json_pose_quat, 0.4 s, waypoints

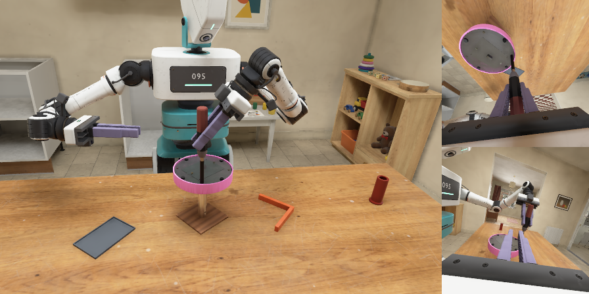R 442 -208 307, 17 99 -1, 98 -17 10, 15. L 530 -42 311, -1 -62 -79, 100 -1 0, 27. Base. Camera 1258 -123 655, -88 17 -44, 17 98 4
{"right": {"position": [0.442, -0.208, 0.307], "rotation": [0.428, -0.519, -0.483, -0.560], "gripper": 0.015}, "left": {"position": [0.530, -0.042, 0.311], "rotation": [0.228, 0.670, 0.667, -0.232], "gripper": 0.027}, "base": [0.000, 0.000, 0.000]}

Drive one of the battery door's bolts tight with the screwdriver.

{"right": {"position": [0.442, -0.208, 0.308], "rotation": [0.430, -0.521, -0.482, -0.559]}, "left": {"position": [0.512, -0.050, 0.335], "rotation": [0.234, 0.667, 0.667, -0.234], "gripper": 0.019}}
